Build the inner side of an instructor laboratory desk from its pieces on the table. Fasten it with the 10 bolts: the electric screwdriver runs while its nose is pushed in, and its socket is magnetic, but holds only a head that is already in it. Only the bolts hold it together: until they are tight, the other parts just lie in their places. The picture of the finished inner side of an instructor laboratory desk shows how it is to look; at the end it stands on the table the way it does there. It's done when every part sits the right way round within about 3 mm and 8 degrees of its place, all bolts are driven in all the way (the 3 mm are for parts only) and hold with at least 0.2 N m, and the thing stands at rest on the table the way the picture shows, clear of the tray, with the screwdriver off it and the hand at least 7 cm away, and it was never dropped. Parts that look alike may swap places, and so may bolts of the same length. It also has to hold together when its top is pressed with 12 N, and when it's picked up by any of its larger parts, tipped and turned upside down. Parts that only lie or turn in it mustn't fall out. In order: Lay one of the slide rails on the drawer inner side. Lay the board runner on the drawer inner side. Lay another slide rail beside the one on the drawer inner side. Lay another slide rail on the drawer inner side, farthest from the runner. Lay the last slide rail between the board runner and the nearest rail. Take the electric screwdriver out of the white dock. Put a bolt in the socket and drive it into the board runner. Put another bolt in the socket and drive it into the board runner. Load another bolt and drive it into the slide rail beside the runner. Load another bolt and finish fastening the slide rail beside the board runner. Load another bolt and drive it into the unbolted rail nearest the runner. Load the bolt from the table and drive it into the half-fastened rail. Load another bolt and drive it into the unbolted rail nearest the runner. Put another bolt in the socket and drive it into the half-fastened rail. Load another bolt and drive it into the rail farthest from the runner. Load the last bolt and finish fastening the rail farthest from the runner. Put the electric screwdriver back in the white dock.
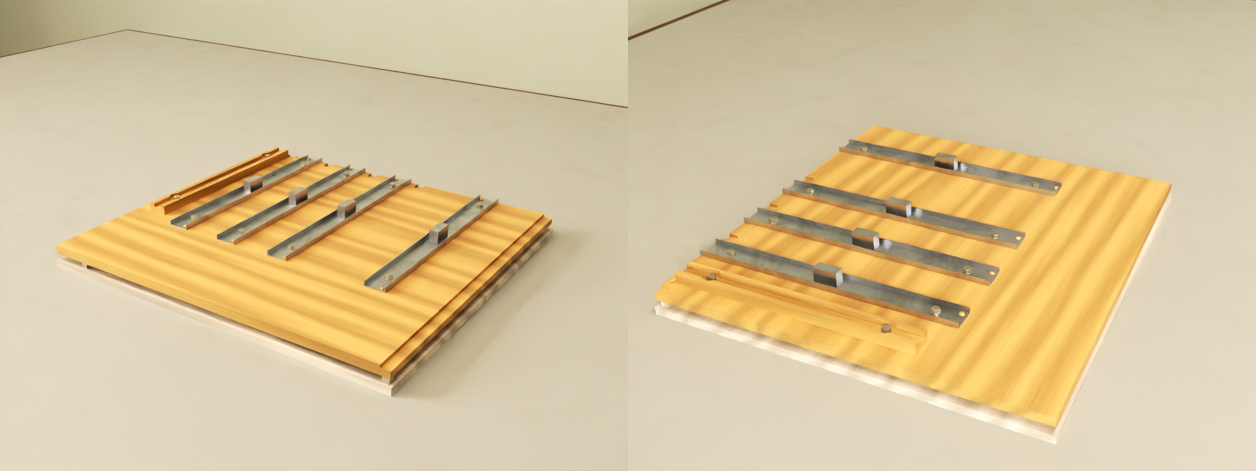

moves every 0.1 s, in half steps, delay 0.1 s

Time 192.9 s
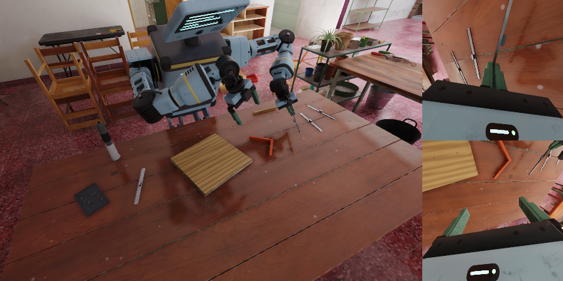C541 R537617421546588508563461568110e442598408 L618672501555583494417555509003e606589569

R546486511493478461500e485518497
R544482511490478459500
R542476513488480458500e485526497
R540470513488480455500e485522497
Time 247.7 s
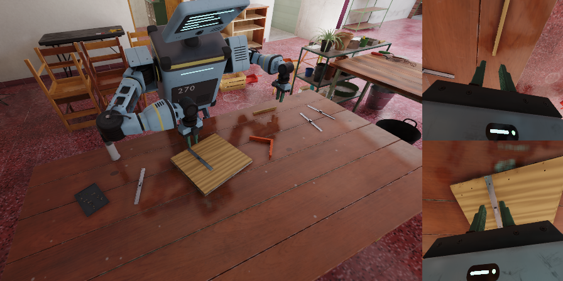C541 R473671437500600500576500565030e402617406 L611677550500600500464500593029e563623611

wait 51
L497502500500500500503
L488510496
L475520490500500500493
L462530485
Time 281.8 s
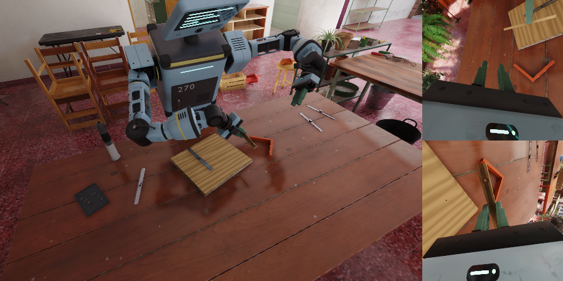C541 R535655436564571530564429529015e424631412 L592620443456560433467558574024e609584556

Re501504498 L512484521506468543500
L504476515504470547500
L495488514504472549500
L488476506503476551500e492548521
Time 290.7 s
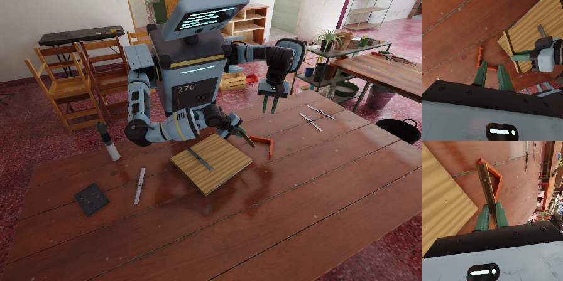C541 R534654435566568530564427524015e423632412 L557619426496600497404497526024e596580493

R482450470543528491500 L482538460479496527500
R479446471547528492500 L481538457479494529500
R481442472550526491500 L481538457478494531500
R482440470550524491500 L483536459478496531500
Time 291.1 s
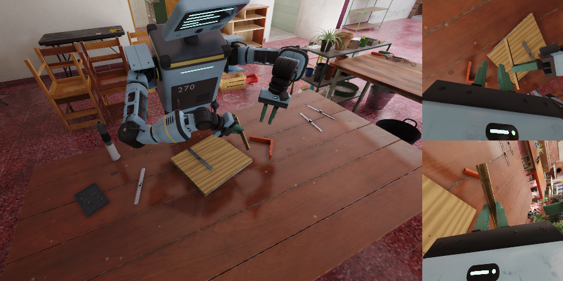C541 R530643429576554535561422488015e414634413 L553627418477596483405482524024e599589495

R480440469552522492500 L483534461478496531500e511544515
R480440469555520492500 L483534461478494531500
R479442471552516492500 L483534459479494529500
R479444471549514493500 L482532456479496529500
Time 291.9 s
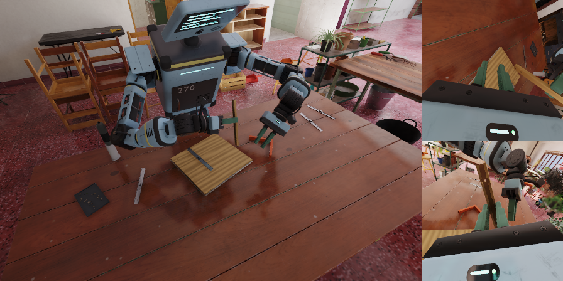C541 R522620417590518540543449426015e404639416 L545642399440566455420448530024e599612498

L495514487492498511500
L499506494
L501500498499500502500
L500500500
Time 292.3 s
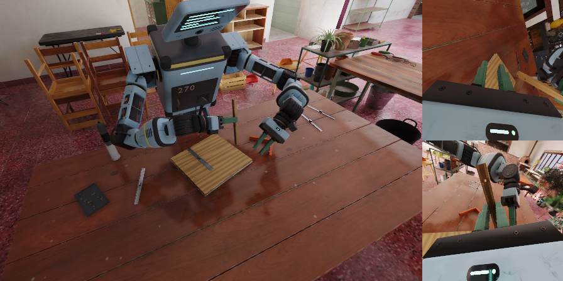C541 R522620417590517540543451425015e404639416 L543645396435557449425443532024e598618498

hold
hold
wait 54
R496504499502502504500
R488514499506502512500
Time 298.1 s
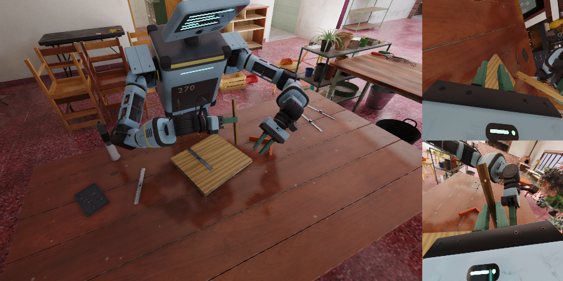C541 R522620417590517540543451425015e404639416 L543645396435556449425442532024e598619498

R480526498513504524500
R472538495518508537500
R465544495521512544500
R460548494523516548500
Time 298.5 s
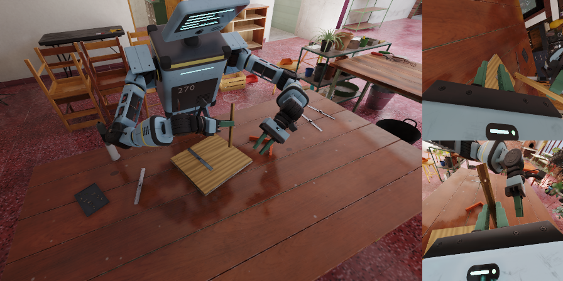C541 R518625416587529539548466419015e400635414 L543645396435556449425442532024e598619498

R459550493523520548500
R459552493522522549500
R459552493520524548500
R458548490518526547500
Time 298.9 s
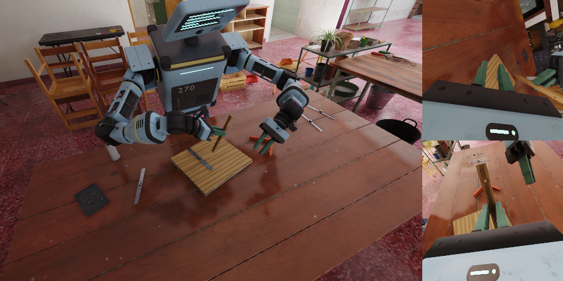C541 R509636415578553534542498409015e394628412 L543645396435556449425442532024e598619498

R457548492517528546500
R456550493515530545500
R456550493513534544500
R457548495511536544500
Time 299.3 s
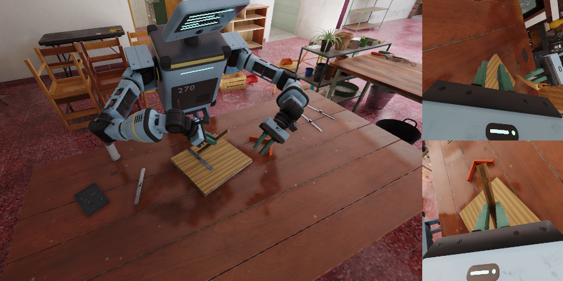C541 R500647413562573527518521404015e391622411 L543645396435556449425442532024e598619498

R457548495509536543500
R456548493507538542500
R454548492504540539500e503484495
R456546493501540540500
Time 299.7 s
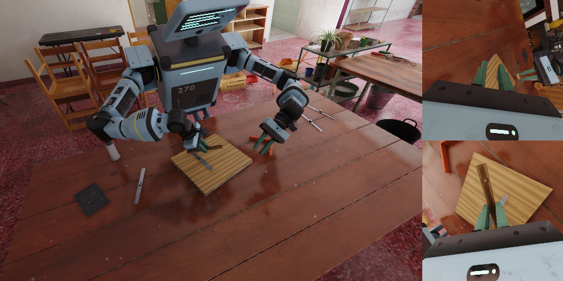C541 R490658412543588519482528406015e390620410 L543645396435556449425442532024e598619498

R456544493500542539500
R456544493496544537500
R456544493493542534500
R456542493493540531500
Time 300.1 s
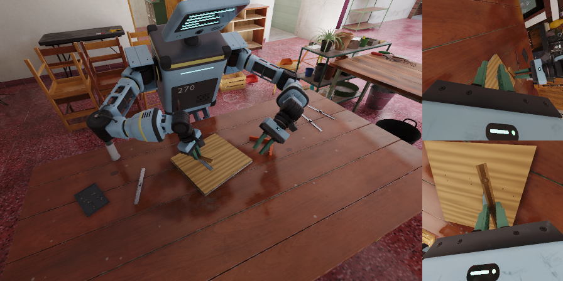C541 R480668410520598508446518418015e392618409 L543645396435556449425442532024e598618498

R463534494493534527500
R475522494495524518500
R487512498496514509500
hold
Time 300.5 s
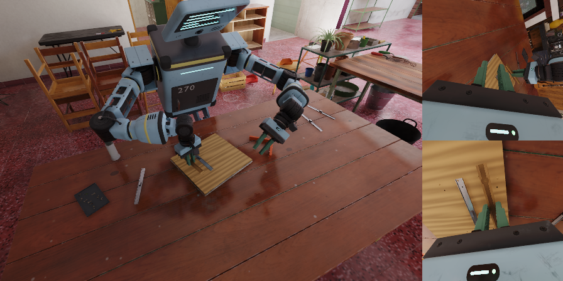C541 R472676409502600501425502434015e394619409 L543645396435557449425442532024e598618498

R499502502499500502500
R500500500
hold
hold
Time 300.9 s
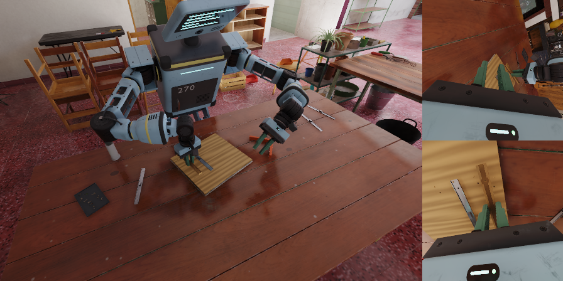C541 R471676409499600499424499435015e394619409 L543645396435556449425442532024e598618498

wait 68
R493508503
R484518509
R475528512501500498500
R472532512
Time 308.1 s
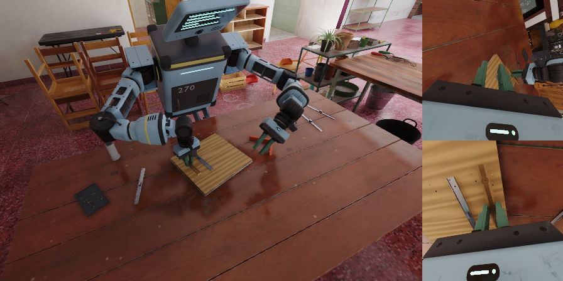C541 R469679410500600500424500435015e393620409 L543645396435556449425442532024e598618498

R478530511
R487526505
R496520502
R500516500
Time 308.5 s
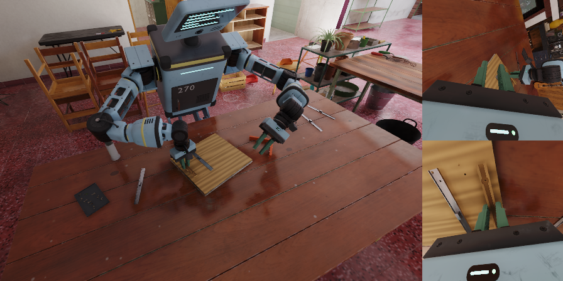C541 R465685412500600500424500435015e388623412 L543645396435556449425442532024e598618498

R500514500
R500512500
R500508500
R500508500500500500500
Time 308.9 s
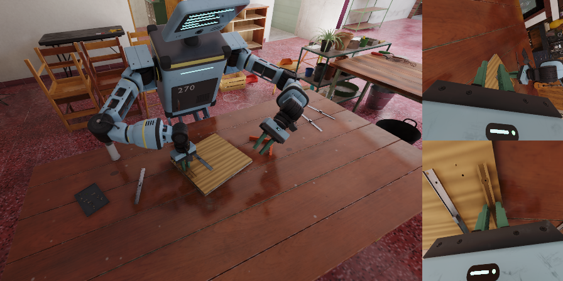C541 R465688412500600500424500435015e388624412 L543645396435556449425442532024e598618498

hold
hold
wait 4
Re496546519
hold
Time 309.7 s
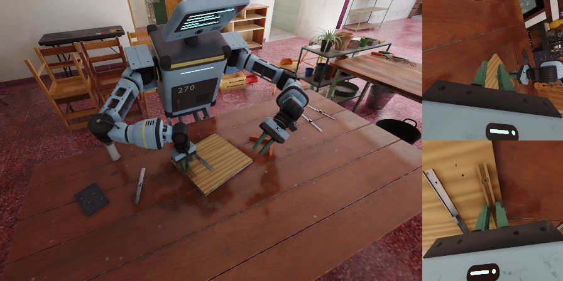C541 R465688412500600500424500435015e388624412 L543645396435556449425442532024e598619498

hold
hold
R500506500
R500502500500500500515
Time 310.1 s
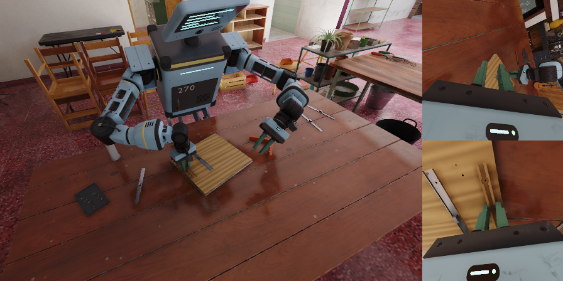C541 R465688412500600500424500435015e388630414 L543645396435556449425442532024e598619498

R500502500500500500509
R500500500
hold
hold
hold
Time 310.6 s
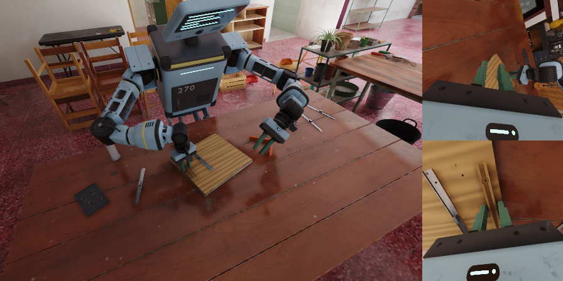C541 R465688412500600500424500435024e388630414 L543645396435556449425442532024e598619498

R500498500
R500488500
R501476498500500500505
R509464491
R515456481
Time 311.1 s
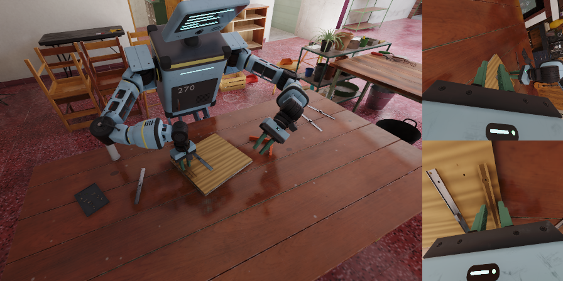C541 R465685412500600500424500435029e388629414 L543645396435556449425442532024e598619498

R526454470
R530458465
R526468470
R517480480500500500504
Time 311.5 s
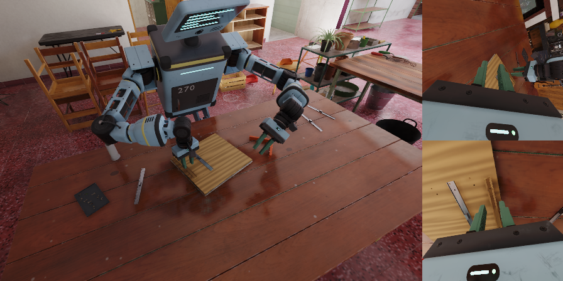C541 R470675406500600500424500435029e393625411 L543645396435556449425442532024e598619498

R509490491
R502496497500500500497
hold
hold
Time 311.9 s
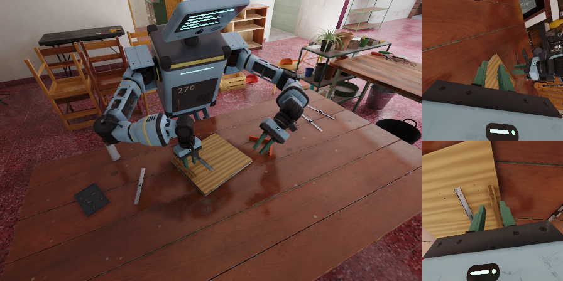C541 R473673403500600500424500435030e396624410 L543645396435556449425442532024e598619498

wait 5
Re505538513
hold
hold
hold
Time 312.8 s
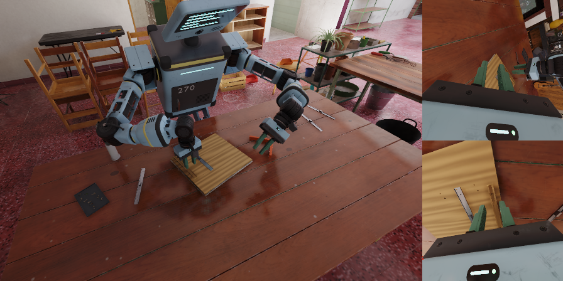C541 R473673403500600500424500435030e396629412 L543645396435556449425442532024e598619498

hold
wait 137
L505502506501500498500
L515504518504498498500
L529508535508498496500e520486531
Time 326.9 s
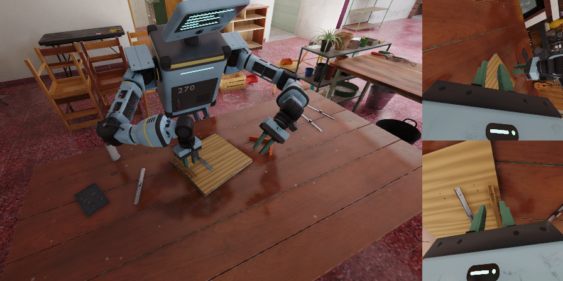C541 R473673403500600500424500435030e396628411 L544645396435557450425442532024e598618499

L544514555510498492500
L557516572513496492500
L566522580517494490500
L570522581517494490504e528478571
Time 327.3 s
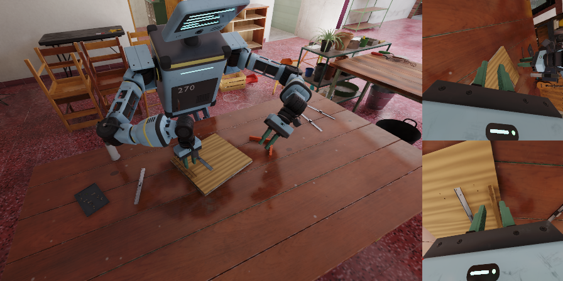C541 R473673403500600500424500435030e396628412 L553648408439564452421444526024e604616509

L571524584517494490500
L571524584518494488500
L572524582518494488500
L572524582517494490500
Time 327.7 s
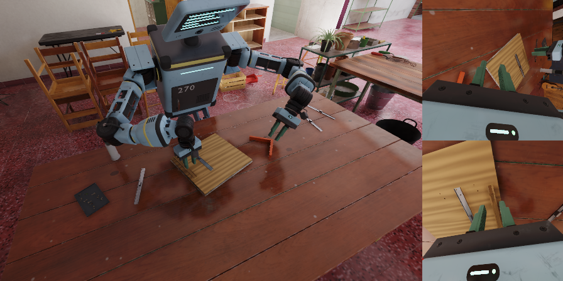C541 R473673403500600500424500435030e396628412 L569653426448574458416448514028e609611525

L571522584517494490500
L570520585516494487503e505474567
L571520587516494487500
L571520587515494489500
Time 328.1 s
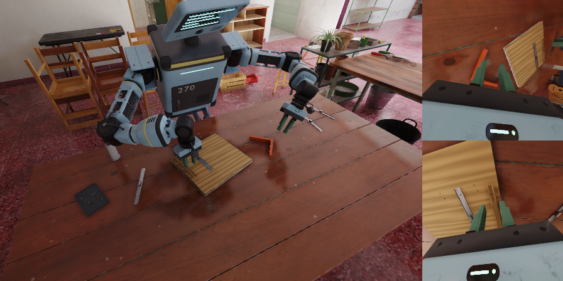C541 R473673403500600500424500435030e396628412 L585658445456583466411455504028e611607540

L572522585515492489496
L574520583516492487500
L572520582516492487500
L572520582515492486500
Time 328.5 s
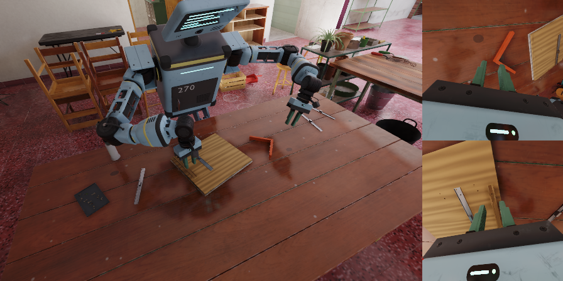C541 R473673403500600500424500435030e396628412 L601662464466590473407463494027e610603554

L575520584515492486500
L574522586515492486500
L574522586515492486505
L571522587514492488500
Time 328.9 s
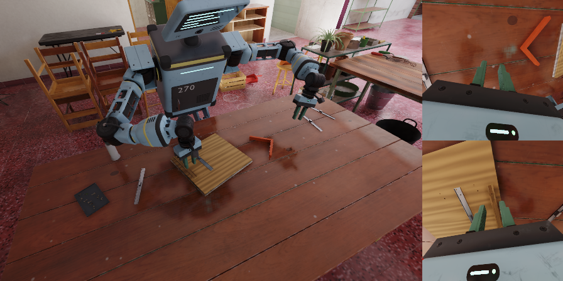C541 R473673403500600500424500435030e396628412 L617667482477596482405474485027e608599564

L572520585514490488500
L571520584513490485500
L571516584513492485500e489494526
L567516581512492486500
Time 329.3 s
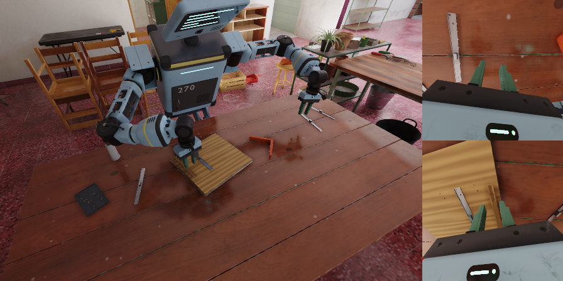C541 R473673403500600500424500435030e396628412 L633672501488599490404486476032e605596572

L561516577512492486500
L550514564511494488503
L535514544506496492500
L522506525503496495497
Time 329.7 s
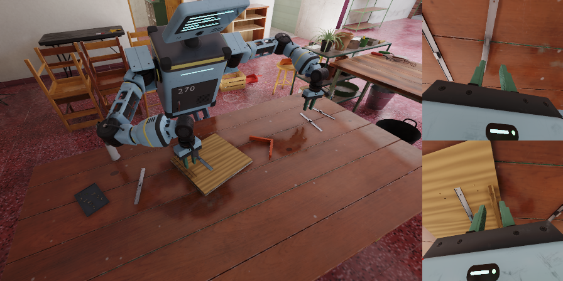C541 R473672403500600500424500435030e396629411 L646675518498600499405497470033e603594576

L509502509
hold
L500500500
hold
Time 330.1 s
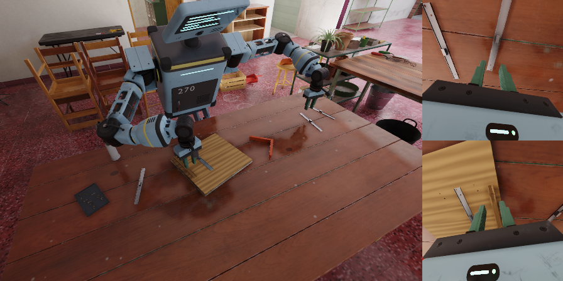C541 R473673403500600500424500435030e396629411 L649676521500600500405500468030e603594576

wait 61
L501502498500500500503
L502508490
L505518479500500500494
L511528464
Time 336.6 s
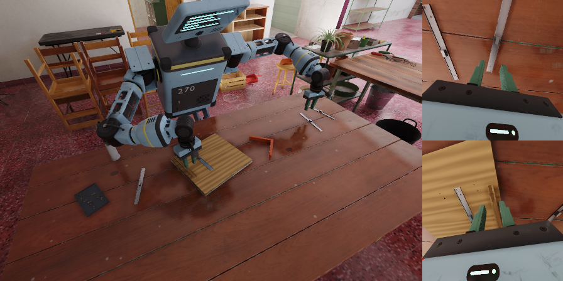C541 R473673403500600500424500435030e396629411 L650677519500600500405500468033e603594575

L515538454498502499489
L513540458
L509536470
L505530482
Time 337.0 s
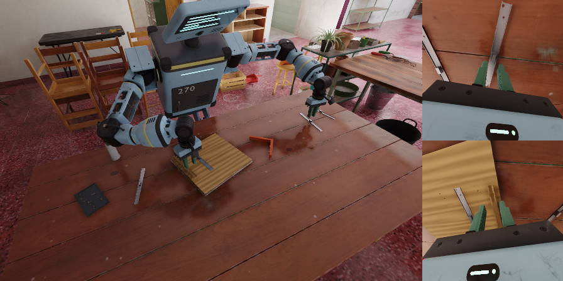C541 R473673403500600500424500435030e396629411 L652685511500600499405500469022e607600567

L502528494
L500524500
L500516500
L500508500
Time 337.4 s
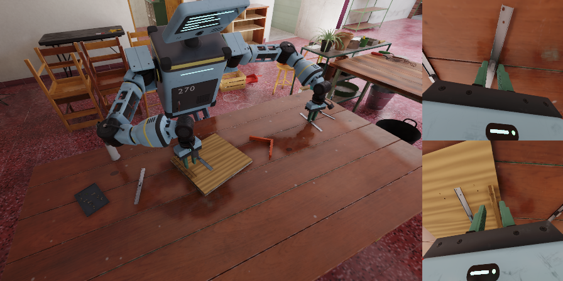C541 R473673403500600500424500435030e396629411 L653691509500600499405500469022e608604564

L500502500500500500478
hold
hold
hold
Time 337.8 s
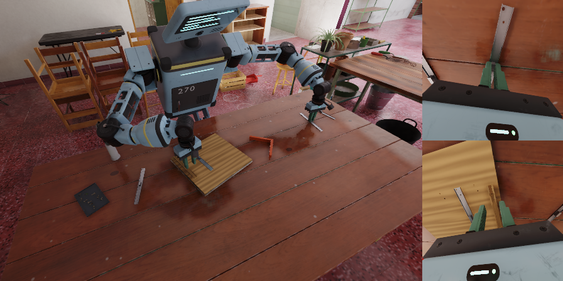C541 R473673403500600500424500435030e396629411 L653691509500600499405500469007e608604563

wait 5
Le498508503
hold
hold
L500500500
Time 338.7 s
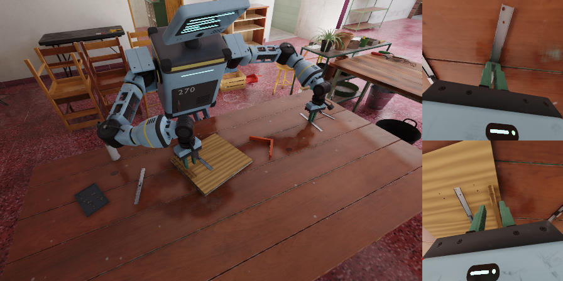C541 R472673403500600500424500435030e396630411 L653691509500600499405500469007e608605564

hold
hold
hold
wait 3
R498498499 L500496500
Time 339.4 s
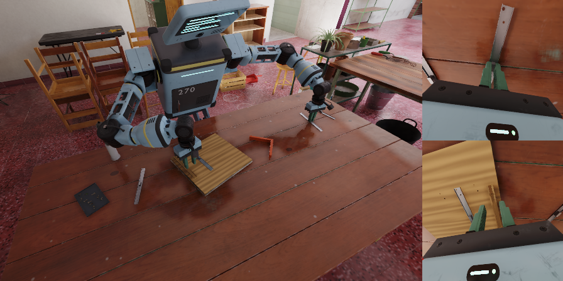C541 R473673403500600500424500435030e397630411 L653691509500600499405500469007e608605564

R492486497 L500482500
R482470495 L498464499
R470450491e471458492 L490446498500504500500
R461434490e461438490 L476440488500512500500
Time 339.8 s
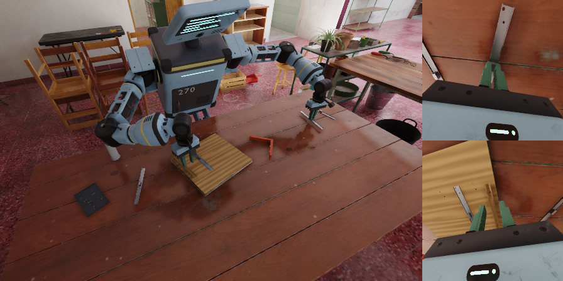C541 R470668402500600500424500435030e395629410 L652686509500600499405500470007e608603565

R452422488500502500500e456428493 L451454476500524500500
R449418489e454432499 L427472461502534501500
R446416487e453432504 L412490455502542501500
R444418485e454436509 L404500452500546500500
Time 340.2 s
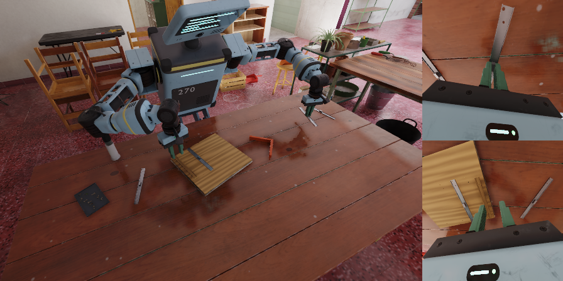C541 R459651400501600499423500436030e385614409 L640677503501600500401501490007e606600568

R443418487e455438515 L402504451500548500500
R446418487500502500500 L402502451500548500500
R450428487e466450518 L404500452500546503500
R458438490 L407494452500546503500
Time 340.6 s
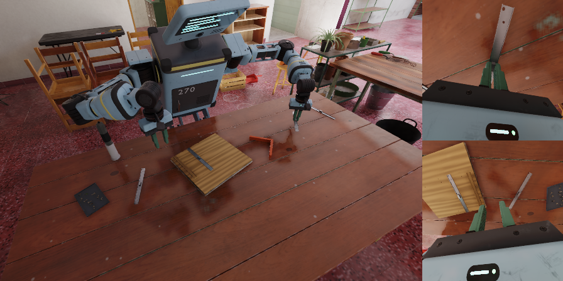C541 R447633397501600499423500437030e375601412 L618678492501600500403501526007e607601566

R470454494e479464512 L407492452500548500500
R483472496e486470510 L406494453500548500500e509532455
R491486499 L406496453500548500500
L407498452500546500500
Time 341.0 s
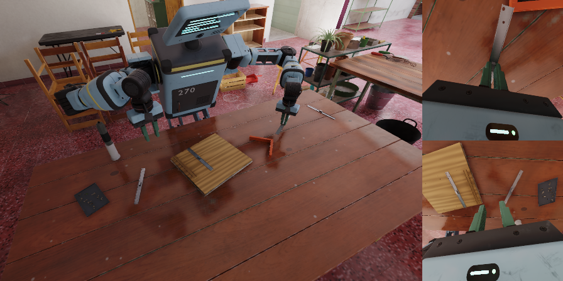C541 R441623396501600499423500437030e370593415 L598676482501600500419501559007e609608558

L401504453502546501500
L401496450500548500500e501538418
L401496453500548500500
L404496452499548502500
